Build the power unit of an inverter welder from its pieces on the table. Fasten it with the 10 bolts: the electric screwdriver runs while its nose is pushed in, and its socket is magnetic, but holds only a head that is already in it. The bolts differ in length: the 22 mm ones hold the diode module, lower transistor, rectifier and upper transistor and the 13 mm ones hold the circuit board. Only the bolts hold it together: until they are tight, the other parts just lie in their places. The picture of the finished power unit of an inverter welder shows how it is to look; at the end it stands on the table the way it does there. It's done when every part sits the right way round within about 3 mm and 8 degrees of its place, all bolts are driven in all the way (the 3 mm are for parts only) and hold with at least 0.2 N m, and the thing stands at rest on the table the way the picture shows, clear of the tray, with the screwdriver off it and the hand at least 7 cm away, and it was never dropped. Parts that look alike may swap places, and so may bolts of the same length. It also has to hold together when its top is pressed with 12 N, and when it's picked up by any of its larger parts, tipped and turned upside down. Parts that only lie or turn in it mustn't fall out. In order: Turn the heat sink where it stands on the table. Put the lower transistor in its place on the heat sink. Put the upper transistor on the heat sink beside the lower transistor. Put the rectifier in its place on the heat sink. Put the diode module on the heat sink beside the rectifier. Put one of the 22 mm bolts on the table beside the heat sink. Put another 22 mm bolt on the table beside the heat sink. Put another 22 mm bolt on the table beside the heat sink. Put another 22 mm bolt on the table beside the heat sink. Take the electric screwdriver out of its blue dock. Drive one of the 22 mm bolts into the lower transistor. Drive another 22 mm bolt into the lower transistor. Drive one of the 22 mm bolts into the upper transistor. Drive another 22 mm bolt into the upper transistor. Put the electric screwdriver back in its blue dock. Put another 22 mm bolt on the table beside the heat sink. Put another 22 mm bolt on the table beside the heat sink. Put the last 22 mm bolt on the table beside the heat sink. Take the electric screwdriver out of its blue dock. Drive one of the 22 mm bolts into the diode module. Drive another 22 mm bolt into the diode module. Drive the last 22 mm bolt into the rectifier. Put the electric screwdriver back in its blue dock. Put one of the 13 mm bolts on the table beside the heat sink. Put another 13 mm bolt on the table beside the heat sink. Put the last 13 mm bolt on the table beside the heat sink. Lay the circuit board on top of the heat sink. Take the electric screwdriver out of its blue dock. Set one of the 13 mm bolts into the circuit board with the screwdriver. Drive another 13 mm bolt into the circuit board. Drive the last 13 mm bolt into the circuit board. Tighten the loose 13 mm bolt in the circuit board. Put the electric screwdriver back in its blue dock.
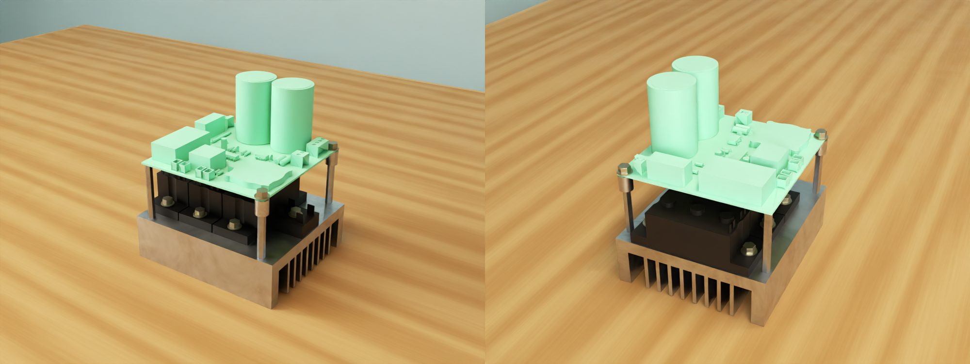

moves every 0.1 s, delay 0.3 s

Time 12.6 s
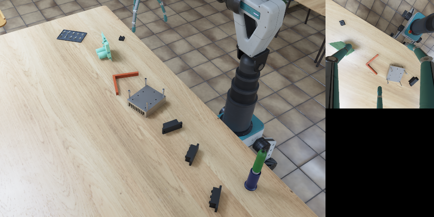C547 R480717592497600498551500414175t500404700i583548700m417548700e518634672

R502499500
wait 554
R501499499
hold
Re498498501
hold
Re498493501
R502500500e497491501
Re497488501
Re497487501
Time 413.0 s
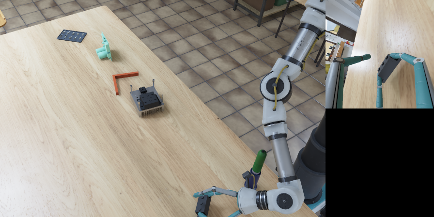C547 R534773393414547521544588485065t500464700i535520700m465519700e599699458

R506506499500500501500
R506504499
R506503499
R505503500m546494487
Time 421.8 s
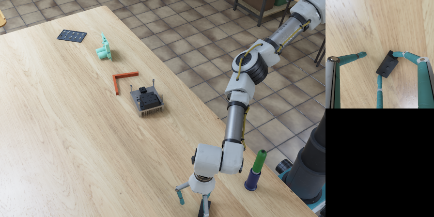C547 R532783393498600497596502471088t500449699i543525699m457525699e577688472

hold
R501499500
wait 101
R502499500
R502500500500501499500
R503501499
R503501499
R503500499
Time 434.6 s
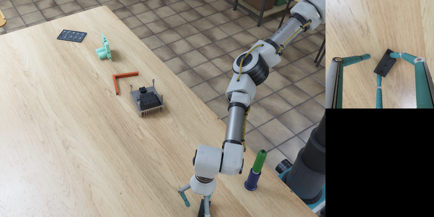C547 R534784392499600497595500470066t500464699i536519699m463519699e578688471

Ri494503501m506503501
Ri493503501m507503501
Ri492502500m508502500
Ri491502499m509502499
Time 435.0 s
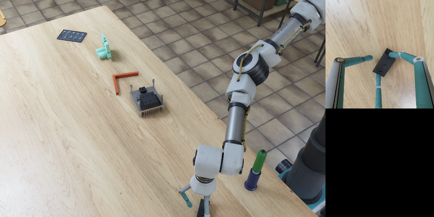C547 R534784392499600497595500470063t500467699i536517700m463517700e578688471

Ri490502499m510501499
Ri490501498m511501499
Ri489501498m512500498
Ri488501498m513500498
R502499500i487500498m514500498
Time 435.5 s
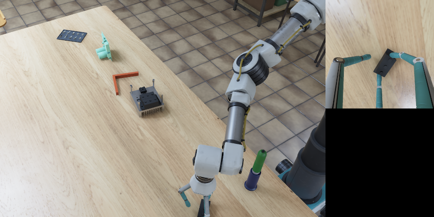C547 R534784392499600497595500470066t500464699i536519700m464519700e578688471

Ri486499498m514500498
Ri485499498m515499498
Ri484498498m516499498
Ri483498497
Rm517499497
Ri482497497m518499497
Ri481497497m519498497
Ri480497497m520498497
Ri479496497
Ri479496496m521498496
Ri478496496m522498496
Ri477496496
Ri476495496m523498496
Rm524497496
Ri475495495
Ri474494495m525497495
Ri473494495m526497495
Rm527497495
Ri472494494
Ri471493494m528496495
Ri470493494m529496494
hold
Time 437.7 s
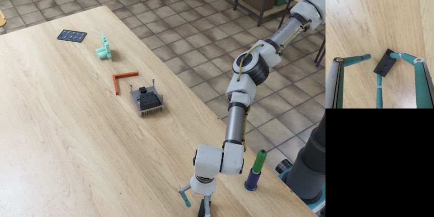C547 R534784392499600497595500470065t500464699i535520700m465519700e578688471

Ri469493493m530496494
Ri468493493m531496494
hold
Ri467492493m532495493
Ri466492492m533495493
hold
Ri465492492m534495493
Rm535495492
Ri464492491m535494492
Rm536494492
Ri463492491
Ri462492490m537494491
Rm538494491
Ri461492490
Rm539493490
R502497500i460491489m540493490
R502494500i459491489
R501488500m541493490
R502480501499501500500i458492489m542493489
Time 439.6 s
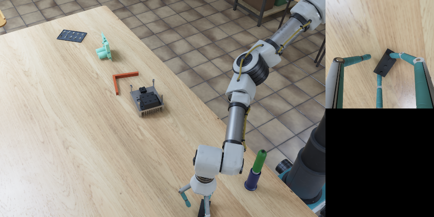C547 R534784392499600497595500470064t500464699i535519700m465519700e578688471

R504471502499503500500
R508463504500506500500i457492488m543493488
R512456508500511500500m544492488
R517451511501516500500e486495524
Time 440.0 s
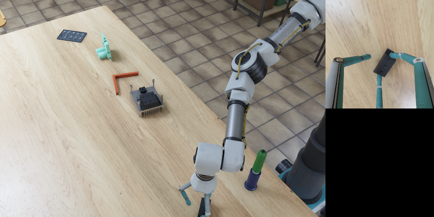C547 R534780393499600497595500469064t500464699i535518700m465519700e576688473

R522447516501521499500i456492488m545492488
R526445518501524499500
R528445520500526499500
R528445520500527500500m545493488e492499522
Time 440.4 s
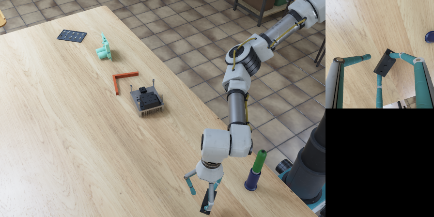C547 R538766395498600497590500456064t500464699i535518700m465519700e572687481

R528444520501528500500e486487521
R528443519501528499500i455493488e479472520
R528445519501527499500e474461520
R527449518501525499500e473455519
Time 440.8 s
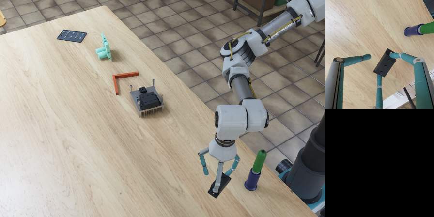C547 R547748402497600497573500432064t500464699i535518700m465519700e569687490

R524456516501522499500m546493488e477458516
R519463513501518499500e482463513
R514473509501513498500i455493488m546494488e488472509
R510482506501509498500i455494488
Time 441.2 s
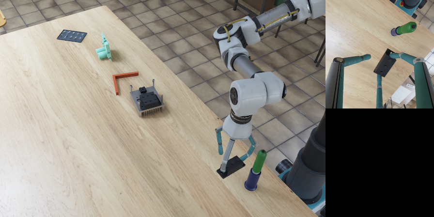C547 R556730408495600498549501413064t500464699i535519700m465519700e562677497

Re496489504
hold
hold
Rm546494487
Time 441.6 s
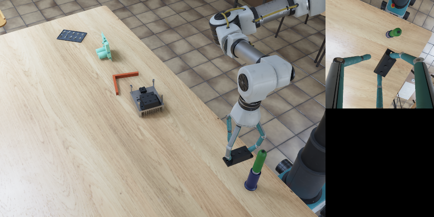C547 R560722412496600499535501407064t500464699i535519700m465520700e557667500

Ri454494487
hold
B500498500
Ri454495487 B500493500
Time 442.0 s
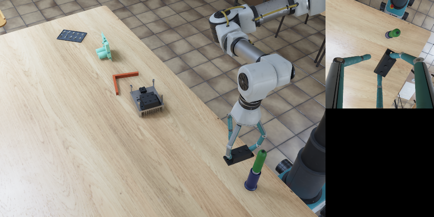C547 R560722412497600500535501406064t500464699i535519700m465520700e556665501

R501498500 B500486500
B500479500
R499499505499500500500 B500471500
R497499506 B500464500
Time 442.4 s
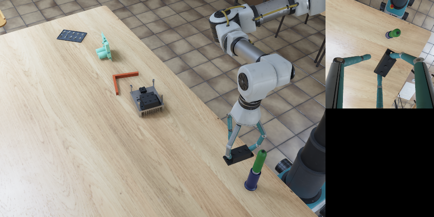C547 R560721413497600500535501406064t500464699i535519700m465520700e556665502

B501458500
B501454500
B500449500
B500444500
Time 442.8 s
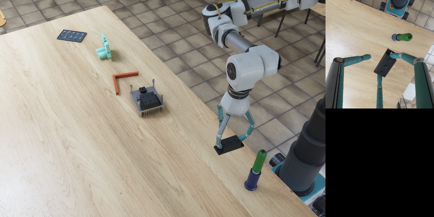C547 R552721424497600500535501406064t500464699i535519700m465520700e549666513

Ri454495487 B501440500
B501436500
Ri453495487 B500432500
B500429500
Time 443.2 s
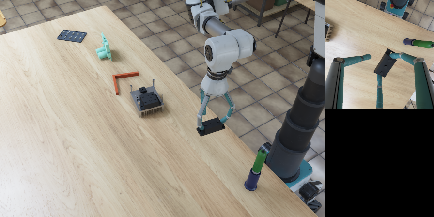C547 R539721444497600499535501406064t500464699i535519700m465520700e537666531

B500428500
B501428500
B501429500
B500431500
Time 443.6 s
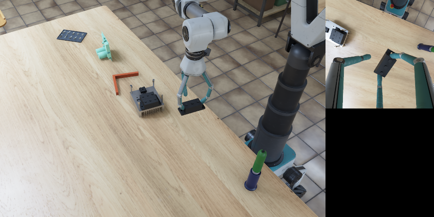C547 R523721469497600499535501406065t500464699i534520700m465520700e521666555

B500433500
B501435500
B501437500
B500440499
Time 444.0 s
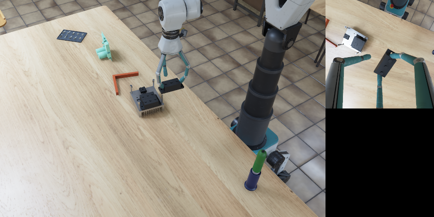C547 R506722496497600499535500406065t500464699i534520700m465520700e505666581

B500444499
B500449500
B500456500
B500463500
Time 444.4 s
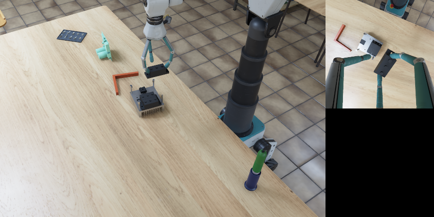C547 R492722517497600499534501406065t500464699i534520700m465520700e490665604

B501470500
Rm547494487 B501476500
B500483500
B500489500
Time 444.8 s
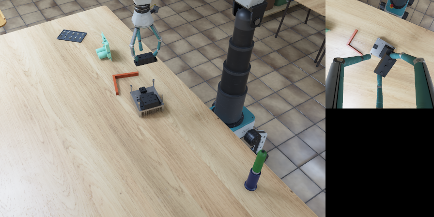C547 R481722534497600499534500406065t500464699i534520700m465520700e479665620

hold
hold
hold
hold
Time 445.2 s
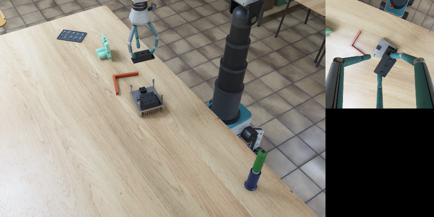C547 R479721538497600499535501406065t500464699i534520700m465520700e475665626

Ri453495487
hold
hold
hold
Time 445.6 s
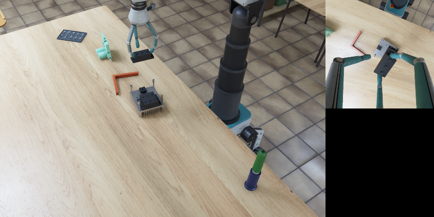C547 R478721539497600499534500406065t500464699i534520700m465520700e474665627

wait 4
Ri454494487m547495487
R502499500
R502503500
R502508499e498497503
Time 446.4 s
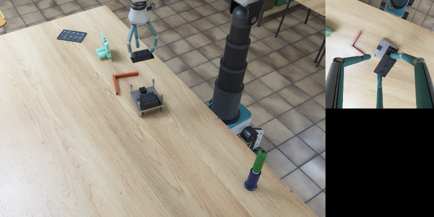C547 R478721539497600499534500406065t500464699i534520700m465520700e474666627

R502519498e498495504
R503528497
R503538497
R504546496
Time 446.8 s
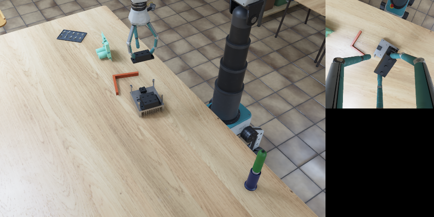C547 R478723539497600499535500406065t500464699i535520700m465520700e474666628

R504551496m546494487
R504551496
R504548497
R504543497500500501500
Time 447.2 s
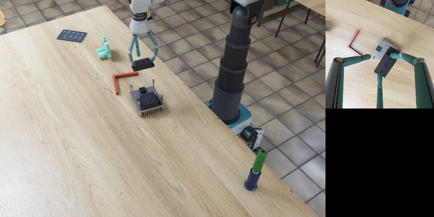C547 R479734538497600500534501406065t500464699i535520700m465520700e475668628

R503533497
R503523498
R502512499
hold
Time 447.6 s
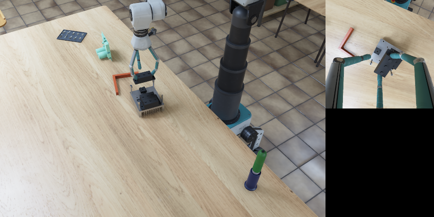C547 R479751537497600500534501406065t500464699i535520700m465520700e478676627

hold
hold
hold
hold
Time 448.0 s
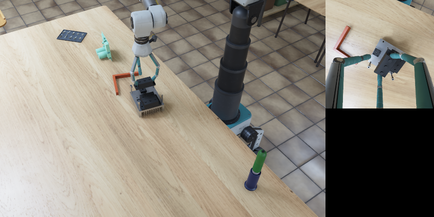C547 R480758536496600500535501406065t500464699i535520700m465520700e480679626

hold
Rm546493487
hold
hold
hold
hold
hold
hold
hold
hold
hold
hold
hold
hold
hold
hold
hold
hold
Ri454493487
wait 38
Ri454494487
hold
hold
hold
hold
hold
hold
hold
hold
hold
hold
R501500500
R501504502e499498503
R501510503500499500500
R501518504
R502525504
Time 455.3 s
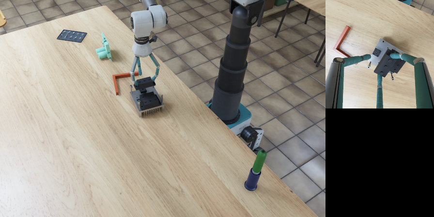C547 R480758536496600500535501406065t500464699i535520700m465520700e480679627

R502527502
R501524500
R502518499i454493487
R501510499
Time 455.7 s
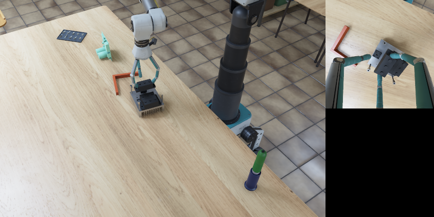C547 R480763537497600500535501406065t500464699i535520700m465520700e480680627

R502504499
hold
hold
hold
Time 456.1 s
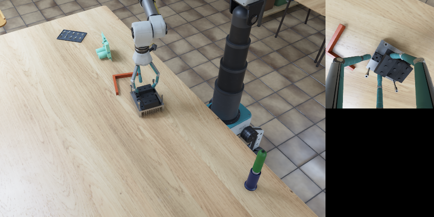C547 R480770537497600500535501406065t500464699i535520700m465520700e482683627

hold
hold
hold
R501499500
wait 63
R502500500499501500500
R502501500
R501502500
R501502500
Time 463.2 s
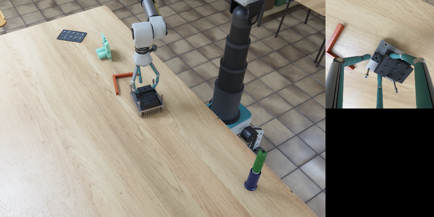C547 R480771537497600500535501406065t500464699i535520700m465520700e482683627

R501503499
R502504499m546493487
R502504500
R501504500i454494487
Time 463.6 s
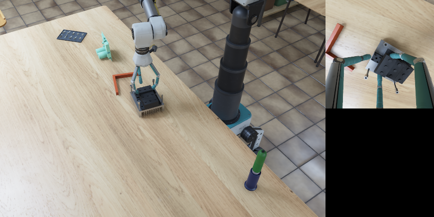C547 R480772537497600499535500406065t500464699i535520700m465520700e483684627

R501503500
R501502499
hold
hold
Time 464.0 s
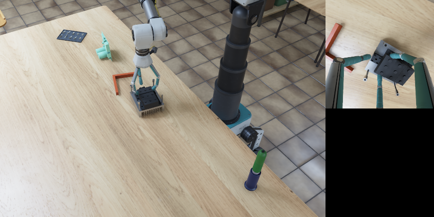C547 R480773537497600499535500406065t500464699i535520700m465520700e483684627

Ri457493488m543492488
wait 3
Ri457493488
hold
hold
Ri457492488m542492488
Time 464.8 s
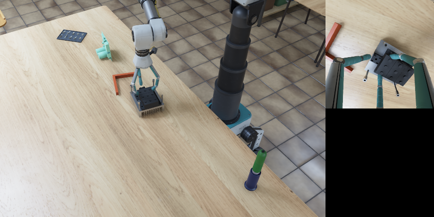C547 R480774537497600499535500406061t500464699i532519700m468519700e483685627

hold
Ri458492488
Rm542491488
hold
hold
Ri458492488
hold
Ri458491488
hold
hold
Rm542491488
hold
hold
Ri459491488
hold
Rm542490488
Ri459490488
hold
Rm541490488
Rm541491488
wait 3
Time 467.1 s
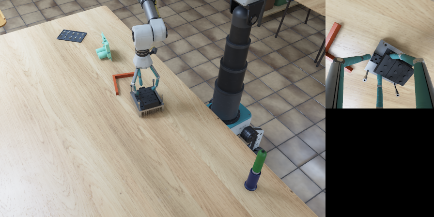C547 R480774537497600499535500406061t500464699i532519700m468518700e483685627

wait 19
Ri459490488
hold
hold
hold
hold
hold
hold
hold
hold
hold
hold
Rt500498500i461491489m540492489
R501501500
Rt500497500i462492489m538493489
hold
R501502501t500497500i464493490m536494490
Ri465493490m535495490
R501503501t500497500i467494491m533496491
R501503501i467495491m532496491
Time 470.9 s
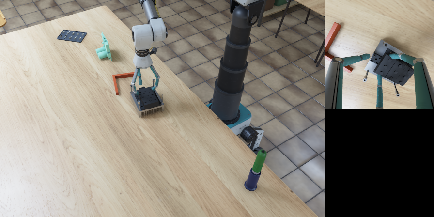C547 R480774537497600498535500406064t500460699i532519699m468519699e483685627

Rt500497500i469496492m531497492
R500503502i471496492m529498492
Ri472497493m528499493
Ri473497494m527499494
Ri473497494m525499494
Ri474497495m524499495
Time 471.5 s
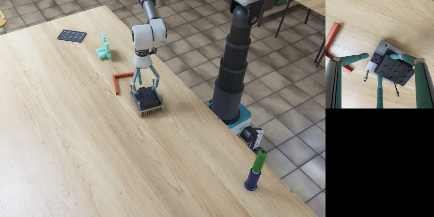C547 R480774537497600498535499406067t500456699i533520698m468520698e483685627

Ri475497495m523499495
Ri477497496m522499496
Ri478497496m521499497
Ri479497496m519499497
Ri480497497m518499498
Ri481497497m517499498
Ri482498497m516500498
Ri483498498m515500498
Ri484498498m514500499
Ri485498499m513500499
Ri486498499m511500499
Ri487498499m510500499
Ri488498499m509500500
Ri489498499m508500500
Ri491498499m507500500
Ri492498499m506500499
Ri493498499m505500499
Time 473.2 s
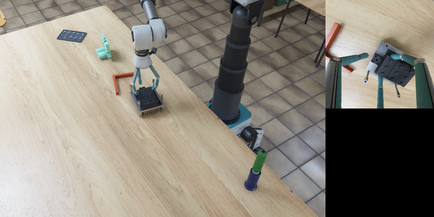C547 R480775538497600498535500406069t500456699i533522699m467522700e483685628

Ri494498499m504500499
Ri495498500m503500500
Ri496498500m502500500
Ri497498500m501500500
Ri498499500m500499500
Ri499499500m499500500
Ri499499499m499500500
Rt500496500i505502500m494502500
Ri507503500m493502500
Ri507503500
Rt500499500i504501500
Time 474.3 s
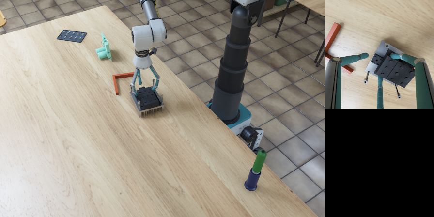C547 R480775538497600499535500406072t500456699i534521699m465522699e483685628

hold
hold
hold
hold
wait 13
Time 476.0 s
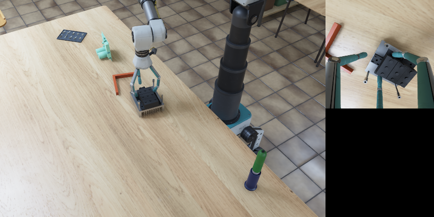C547 R480775538497600499535500406084t500452699i542524699m458524699e483685627

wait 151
R502498500
R502496500
R501491500
R501483499
R500475500500501500500
R499468503500503500500
R495466508501508500500
R491466513501514500500
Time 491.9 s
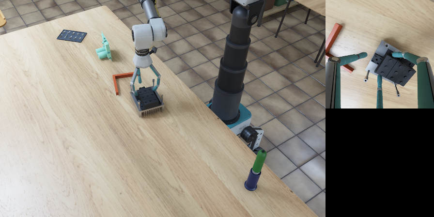C547 R480773538497600499535500406084t500452699i542524699m458524699e483684628

R486471518501522500500i499500500
R481479524500529500500e493492525
R476486528500534500500t500502500i497499500m503498500
R473490532500538500500t500509499i489493499m512493499
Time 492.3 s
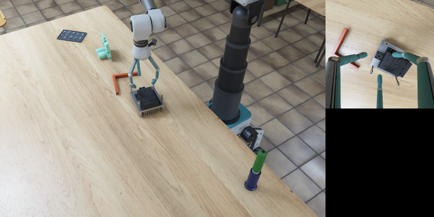C547 R478763540496600499527500404084t500452699i542524699m458524699e481681630

R472492534501539500500t500520497i477486496m524486496
R472494535501540500500t500533493i462478489m538478489
R473494535500540500500t500497502i505503502m494503502
R472494535500541500500t500485504m481511505
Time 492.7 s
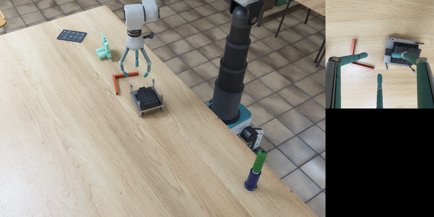C547 R471757549496600500491500400074t500456699i537522699m463521699e479679639

R472493536500541500500t500488503i517510505m482510505
R472494536501541500500t500499500i504502500m496502500
R471494535501540500500t500501500i498499500m502499500e502494527
R472494535501540500500t500509498i487493497m513493497
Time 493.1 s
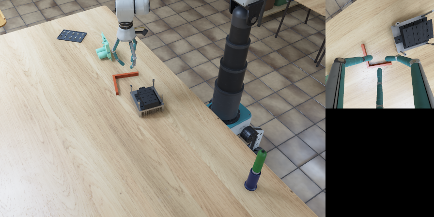C547 R462755560497600502447500415054t500464699i528516699m472516699e479679650

R471493535500540501500t500519495i475486493m525486493
R472493535500541501500t500532490i462478484m538478485
R472494535500541500500t500527492i470482487m530483488
R472495535500541500500t500488506i518510508m482511508
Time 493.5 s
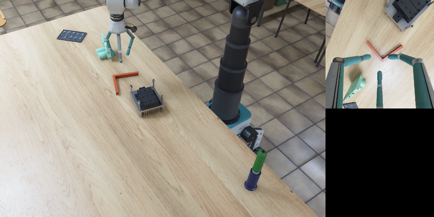C547 R452754572499600504414501449051t500466699i527516699m473516699e480677659

R472497535501540500500t500485508i515511509m486511509
R472497535501540500500i515510507m486510507
R472498536501540500500t500499501i501501501m499501501e503494516
R472497536500540501500t500508498i489494497m511494497
